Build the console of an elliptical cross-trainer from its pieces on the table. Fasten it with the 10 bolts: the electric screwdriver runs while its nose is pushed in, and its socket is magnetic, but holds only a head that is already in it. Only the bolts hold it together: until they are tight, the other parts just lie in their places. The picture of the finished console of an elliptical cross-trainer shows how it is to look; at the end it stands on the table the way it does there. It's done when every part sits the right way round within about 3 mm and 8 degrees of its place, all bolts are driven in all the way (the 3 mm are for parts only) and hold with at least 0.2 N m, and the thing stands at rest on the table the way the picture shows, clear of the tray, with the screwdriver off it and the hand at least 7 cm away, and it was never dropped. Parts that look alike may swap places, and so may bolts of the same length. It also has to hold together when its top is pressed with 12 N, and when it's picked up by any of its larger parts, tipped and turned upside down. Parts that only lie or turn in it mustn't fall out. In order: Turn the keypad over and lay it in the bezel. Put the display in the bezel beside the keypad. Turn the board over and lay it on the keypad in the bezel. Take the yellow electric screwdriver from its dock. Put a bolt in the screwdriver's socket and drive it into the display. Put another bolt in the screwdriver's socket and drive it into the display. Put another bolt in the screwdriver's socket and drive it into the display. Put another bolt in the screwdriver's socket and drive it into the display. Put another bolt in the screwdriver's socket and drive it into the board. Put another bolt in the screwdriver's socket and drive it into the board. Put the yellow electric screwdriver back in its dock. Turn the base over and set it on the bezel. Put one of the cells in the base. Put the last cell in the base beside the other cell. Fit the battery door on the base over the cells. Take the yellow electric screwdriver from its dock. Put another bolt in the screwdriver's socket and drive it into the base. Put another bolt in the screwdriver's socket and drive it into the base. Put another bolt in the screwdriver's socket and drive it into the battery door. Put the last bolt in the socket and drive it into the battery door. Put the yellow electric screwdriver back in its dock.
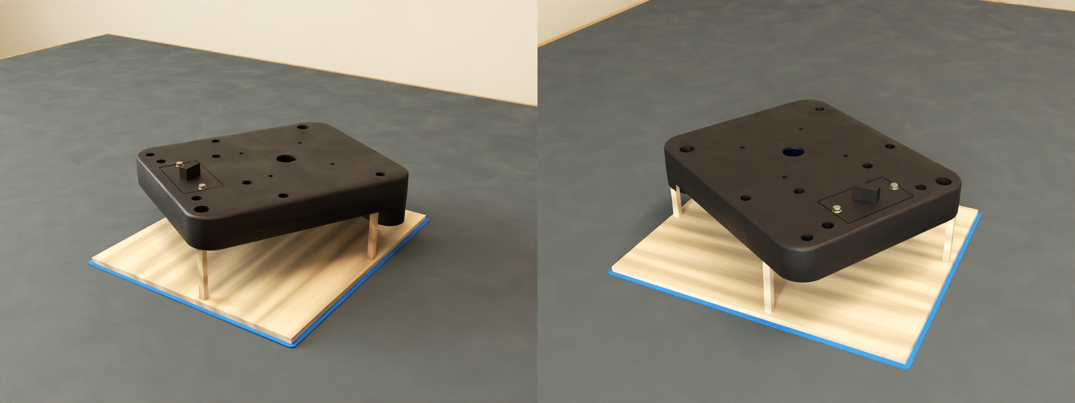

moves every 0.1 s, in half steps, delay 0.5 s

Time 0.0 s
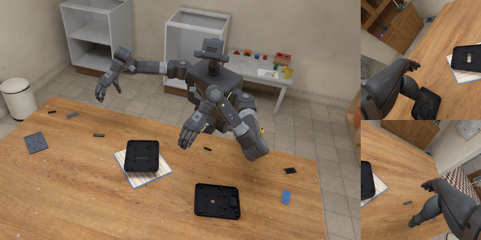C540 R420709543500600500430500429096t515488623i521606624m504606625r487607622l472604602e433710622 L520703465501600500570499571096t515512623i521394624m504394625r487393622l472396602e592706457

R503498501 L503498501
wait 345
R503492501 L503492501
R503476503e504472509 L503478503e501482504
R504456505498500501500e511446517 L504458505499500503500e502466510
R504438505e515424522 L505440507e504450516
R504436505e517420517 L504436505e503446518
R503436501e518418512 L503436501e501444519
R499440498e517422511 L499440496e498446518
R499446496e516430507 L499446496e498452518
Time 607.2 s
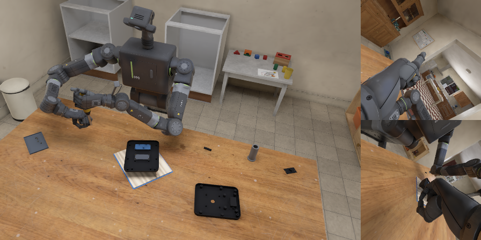C540 R389750523541587474587470538000t517539607i519552609m506545563r489543556l478542551e335718598 L385680510413484547547508588000t566405580i521463571m505467568r489464571l471456573e500737520

R524496480443484478500 L478492498491502500500
R524496478446486479500 L483498498493502499500
R525496475448490480500 L487504498495502498500
R534492470457492484500e537548480 L495510498
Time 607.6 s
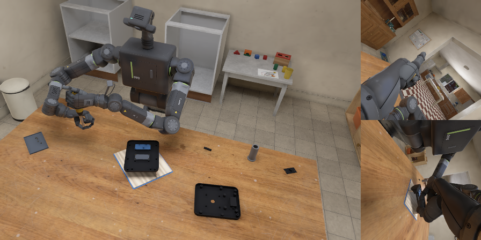C540 R394749520559566454576475560000t517539607i519552609m506545563r489543556l478542551e337723600 L378679509415487551549514586000t566405580i521463571m505467568r489464571l471456573e496731516

R543492466467494488500 L500508500
R544490467481496494500 L502508504
R536490474492498498500 L504506503
R524492485 L502502504
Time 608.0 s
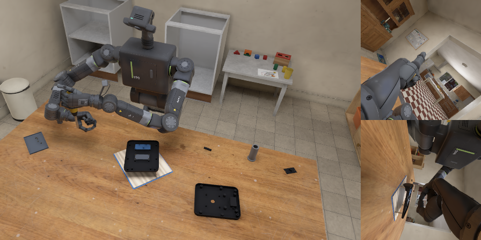C540 R399747516572537441566489574000t517539607i519552609m506545563r489543556l478542551e342730599 L374679509416489553550519584000t566405580i521463571m505467568r489464571l471456573e495725513

hold
hold
hold
hold
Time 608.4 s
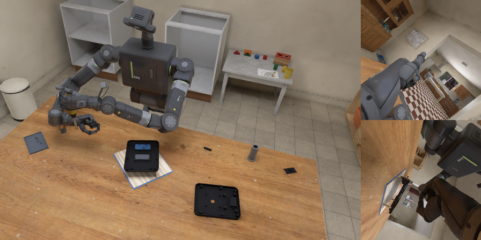C540 R406745509576520438563500578000t517539607i519552609m506545563r489543556l478542551e348737593 L373681508416489553551519584000t566405580i521463571m505467568r489464571l471456573e495726513

hold
hold
hold
hold
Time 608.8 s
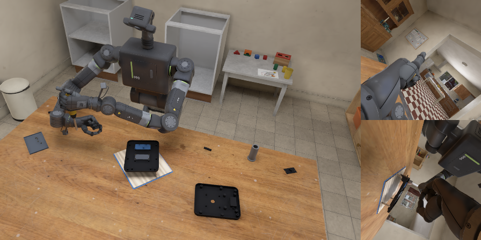C540 R408745508576520439563500578000t517539607i519552609m506545563r489543556l478542551e349737592 L373682508416489553551519584000t566405580i521463571m505467568r489464571l471456573e495726513

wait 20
L504498503498502501500
L515498508498508501500
L531502515497518499500
L546502523499526498500
L558504523499530498500e578336433
L565506524499532498500
L568508525499536498500m500499495
L564508527499538498500
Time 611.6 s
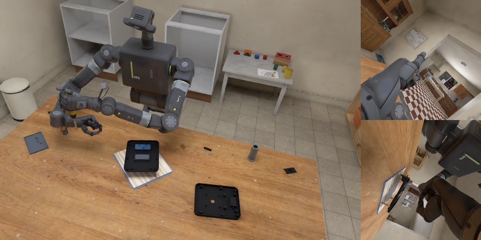C540 R408745508576520439563500578000t517539607i519552609m506545563r489543556l478542551e349737592 L374682509418489556553520582000t566405580i521463571m505467568r489464571l471456573e500721509

L563510528499538498500
Rt506521485 L558510528499534498500
L553508526497530499500
L540506519497524499500m500498494
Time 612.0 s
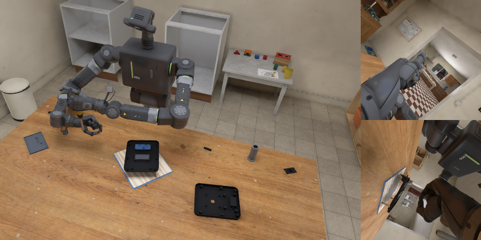C540 R408745507576520439563500578000t517539607i519552609m506545563r489543556l478542551e349737592 L385684514430489571568520570000t566405580i521463570m505467568r489464571l471456573e513693499

L525508514497516499500
Rt503522485 L514504509
hold
Rt501520486i504484487
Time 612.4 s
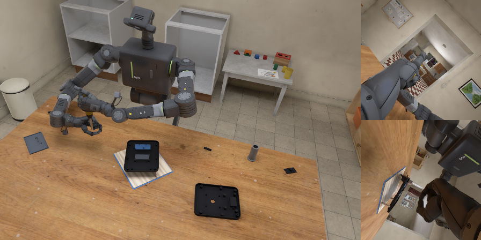C540 R408745508576520439563500578000t517539607i519552609m506545563r489543556l478542551e349737592 L397686519448489585582519553000t566405580i521463570m505467567r489464571l471456573e517681499

hold
hold
Rt501519487
hold
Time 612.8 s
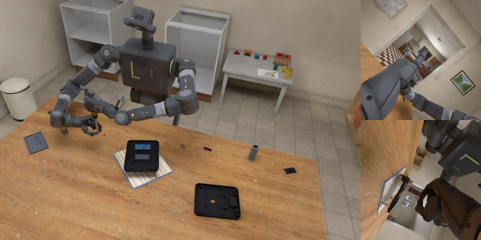C540 R408745508576520439563500578000t521541606i520549607m506545563r489543556l478542551e349737592 L402688521456489589587519546000t566405580i521463570m505467567r489464571l471456573e517680499

hold
hold
hold
hold
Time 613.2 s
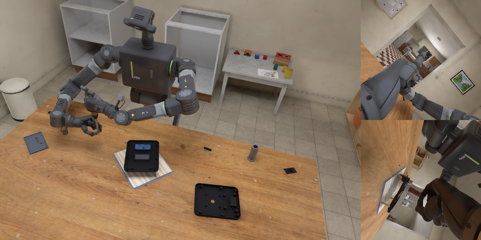C540 R408745508576520439563500578000t520541606i520549607m506545563r489543556l478542551e349737592 L402688522456489589587519546000t566405580i521463570m505467567r489464571l471456573e517680499

hold
hold
hold
hold
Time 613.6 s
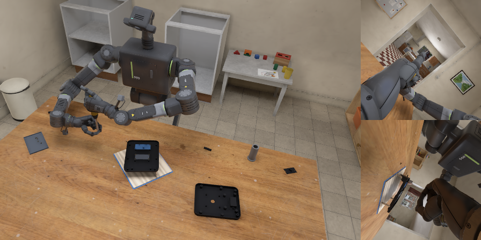C540 R408745508576520439563500578000t520541606i520549607m506545563r489543556l478542551e349737592 L402688522456489589587519546000t566405580i521463570m505467567r489464571l471456573e517680499

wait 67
R501498502i504484488
R493502508t500515490i503488491m500500502r500500502l501500501
R481506519t498505496i500499497m500500504r500500504l501497503e501506518
R460502535503504501500t497495500i499509500m500498509r501498508l501498507e496508539
R442492549507508501500t497493501i498510501m500499505l500499504e488502559
R450482547519518501500t499493501i499507501m500500503r500499504l500500502e485498565 L502498504
R472474533532530501500m500500502r500500502l500500502
R492472518544538501500t500499500m500500502
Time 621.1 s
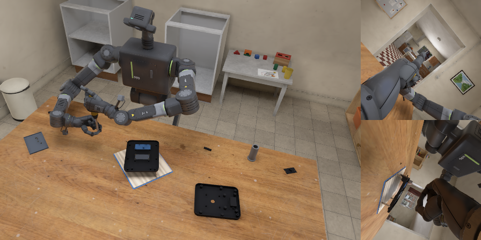C540 R407745508576520439563500578000t520541606i519550607m506545564r490543557l478542552e348737594 L402688521456489589587519546000t566405580i521463570m505467567r489464571l471456573e517680499

R495470512547542502500m500500502
R497470511547542502500m500500502l500500501
R497470511544542501500
R499470510544542501500
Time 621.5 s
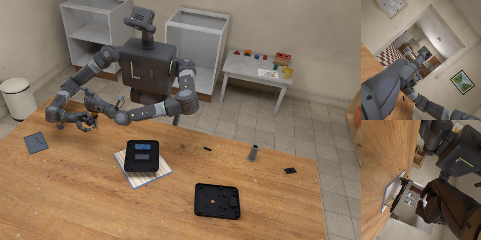C540 R397744516571526434569494572003t518534606i518559608m507544570r490541564l478539557e346737606 L401688522456489589587519545000t566405580i521463570m505467567r489464571l471456573e517680499

R498472508544542501500
R498472508545542503500
R497474506544542501500
R497472506544542501500
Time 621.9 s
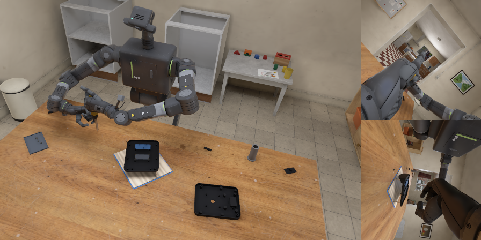C540 R395740518551548429586477546003t518534606i518560608m507544573r490541565l478539559e340729615 L402688522456489589587519546000t566405580i521463570m505467567r489464571l471456573e517680499

R497472506546542500500
R497472506547542502500
R497472504547542502500
R497474504544542501500
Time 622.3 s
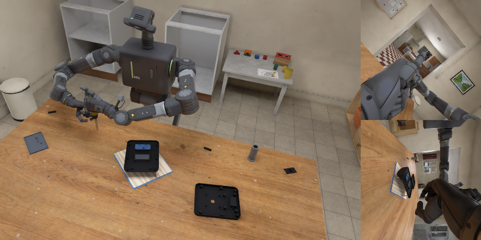C540 R393736520531569435594470512003t518534606i518560608m507544574r490541565l478539559e334716618 L402688522456489589587519546000t566405580i521463570m505467567r489464571l471456573e517680499

R496472502544542501500
R496474505544542501500
R497476504542538502500
R497480504538534502500
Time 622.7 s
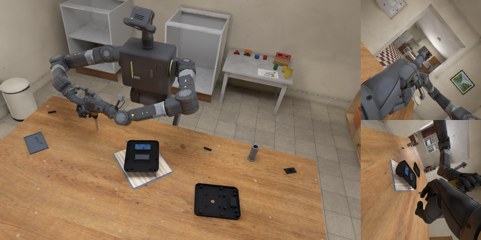C540 R391732522514587453593473476003t518534606i518560608m507544574r490541565l478539559e330708615 L402688522456489589587519546000t566405580i521463570m505467567r489464571l471456573e517680499

R496482502532528501500
R497488504523522501500
R499490503516516500500
R502494504510510501500
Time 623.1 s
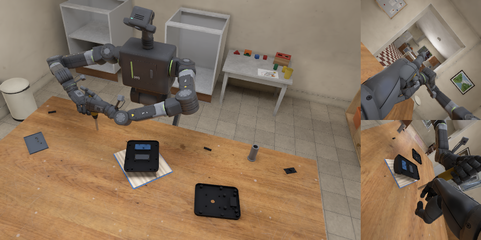C540 R390727523503597478582485445003t518534606i518560608m507544574r490541565l478539559e330706607 L402688522456489589587519546000t566405580i521463570m505467567r489464571l471456573e517680499

hold
hold
hold
hold
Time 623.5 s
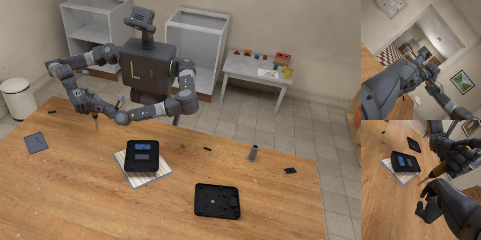C540 R389725524500600497571498430003t518534606i518560608m507544574r490541565l478539559e331706600 L402688522456489589587519546000t566405580i521463570m505467567r489464571l471456573e517680499

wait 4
B499500500
B490500500
B476500500
B463500500
B461499500
B469499500
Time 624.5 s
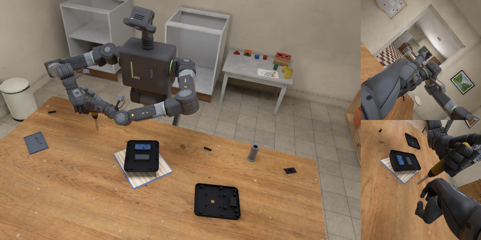C540 R389724525500600500569500428003t518534606i518560608m507544574r490541565l478539559e331706599 L402688522456489589587519546000t566405580i521463570m505467567r489464571l471456573e517680499

hold
hold
hold
hold
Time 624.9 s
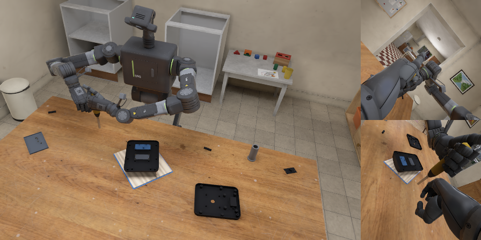C540 R392724535500600500569500428003t518534606i518560608m507544574r490541565l478539559e334705612 L405688532456489589587519545000t566405580i521463570m505467567r489464571l471456573e521680511

hold
hold
hold
hold
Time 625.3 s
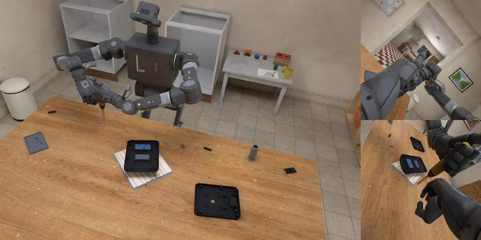C540 R393725541500600500569500428003t518534606i518560608m507544574r490541565l478539559e336706614 L406688538456489589587519546000t566405580i521463570m505467567r489464571l471456573e521680515

hold
R502498499
hold
hold
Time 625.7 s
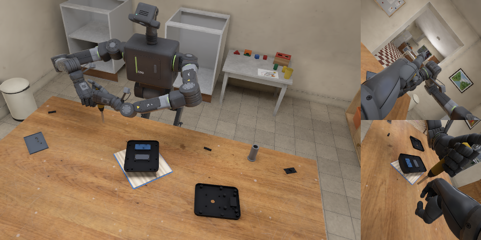C540 R393724541500600500569500428003t518534606i518560608m507544574r490541565l478539559e335706615 L406688538456490589587519545000t566405580i521463570m505467567r489464571l471456573e521680515

R504498503 L504496503
hold
hold
hold
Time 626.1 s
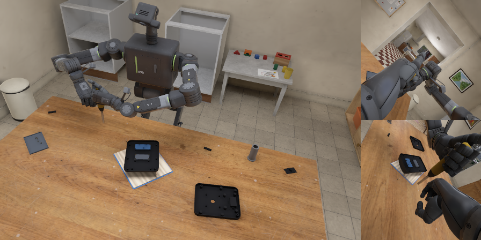C540 R393725540500600500569500428003t518534606i518560608m507544574r490541565l478539559e335706614 L406688537456489589587519546000t566405580i521463570m505467567r489464571l471456573e521680515

hold
hold
hold
hold
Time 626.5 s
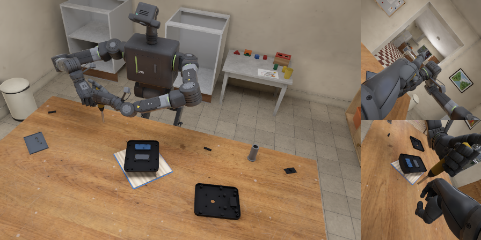C540 R393725540500600500569500428003t518534606i518560608m507544574r490541565l478539559e335706614 L406688537456489589587519546000t566405580i521463570m505467567r489464571l471456573e521680515

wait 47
R509504500500506500500 L510490497497496499500
R521514498500516500500 L519480490497490499500
R537530493500530500500 L540468476500482500500
R553544492501544502500 L558460464500472500500
R563556491500554500500 L574460451497462499500
R567560489498558501500 L583464444497456499500
R567562489498560501500 L586478440498454501500
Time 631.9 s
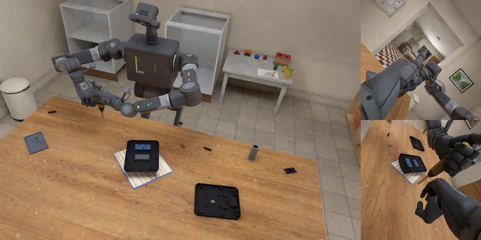C540 R394725540500600500567500426003t518534606i518560608m507544574r490541565l478539559e336706614 L406687537454490588586519547000t566405580i521463570m505467567r489464571l471456573e524679515

R568560486498562501500 L585494443500452500500
R561556487498558501500 L574508451499458498500
R550544491498546501500 L556516465499468498500e558592539
R539534497500536500500 L539514479497478499500
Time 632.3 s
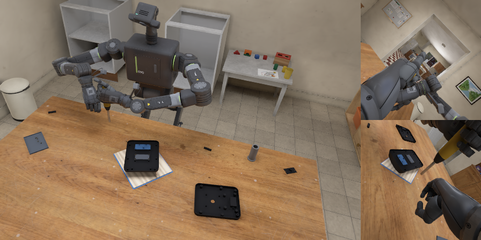C540 R404735538500600501543501410003t518534606i518560608m507544574r490541565l478539559e339714607 L417681528437490577575519563000t566405580i521463570m505467567r489464571l471456573e543681518

R533532498500530500500 L527514488497484499500
R538538495500536500500 L530518484498482501500e504622546
R549548490500546500500 L535526477498480501500e500622555
R560554488500554500500 L536530474500480500500
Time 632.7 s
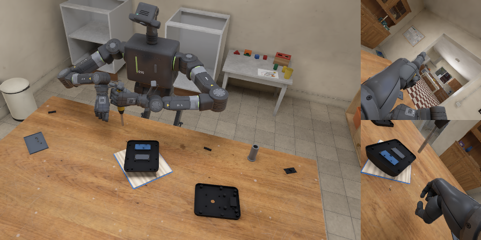C540 R416746535500600500505500400003t518534606i518560608m507544574r490541565l478539559e351726595 L431680517417490555553518583000t566405580i521463570m505467567r489464571l471456573e560698525

R562554489499554503500e595542449 L529522482500486500500
R557554492499550503500e566496433 L520514491500490500500
R542554493498540501500e540476440 L510506497
R524550494498530501500e525478462
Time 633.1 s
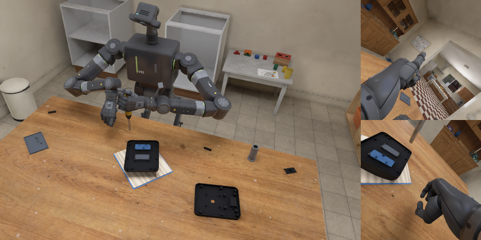C540 R423754534500600500482500402003t518534606i518560608m507544574r490541565l478539559e362735587 L437684513411490545542519589000t566405580i521463570m505467567r489464571l471456573e562719534

R513546500e514492483
R503532501
R497518504 L497498504499498498500
hold
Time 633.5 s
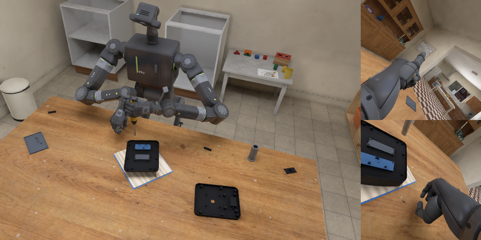C540 R435765532499600500450500414003t518534606i518560608m507544574r490541565l478539559e376737576 L443689508407490536534519592000t566405580i521463570m505467567r489464571l471456573e563728540

hold
L499496503
hold
hold
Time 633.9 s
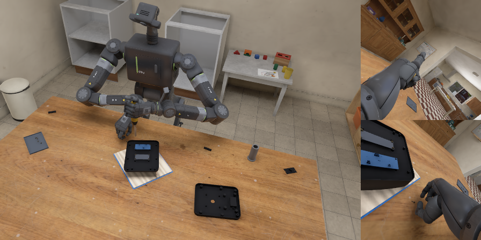C540 R437773531499600500441499419003t518534606i518560608m507544574r490541565l478539559e377736575 L443689508407489536533519592000t566405580i521463570m505467567r489464571l471456573e562728540

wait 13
R501498502
R503504501
R504508500
R504510500
R502508499
R502510499502502499500
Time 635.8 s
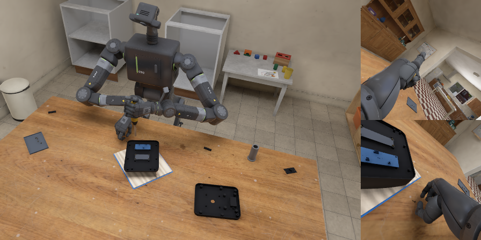C540 R437773531499600500441500419003t518534606i518560608m507544574r490541565l478539559e377736575 L442689508407490535533519593000t566405580i521463570m505467567r489464571l471456573e562729540

R502510499
R502510499
R502510499
R501512502
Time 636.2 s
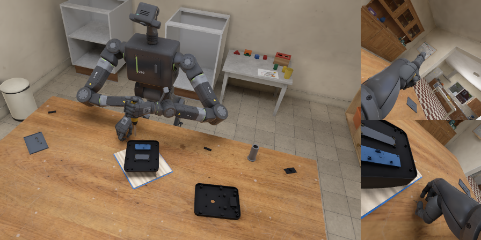C540 R438775531499600500441500419003t518534606i518560608m507544574r490541565l478539559e378737575 L442689508407490535533519593000t566405580i521463570m505467567r489464571l471456573e562729540

R501512502
R499510503
R498510501
R498510501
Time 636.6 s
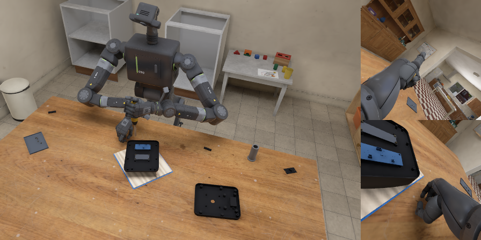C540 R439777530500600501441501419003t518534606i518560608m507544574r490541565l478539559e379738575 L442689508407490535533519593000t566405580i521463570m505467567r489464571l471456573e562729540

R500510500
hold
R499498503
Ri500501501
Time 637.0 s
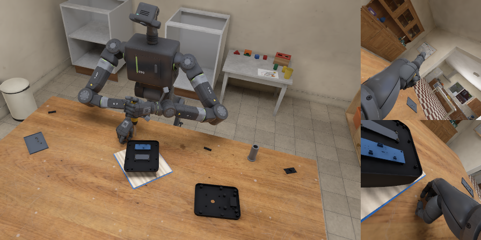C540 R439780530500600501441501419003t518534606i518560608m507544574r490541565l478539559e379739576 L442689508407490535533519593000t566405580i521463570m505467567r489464571l471456573e562729540

hold
hold
hold
hold
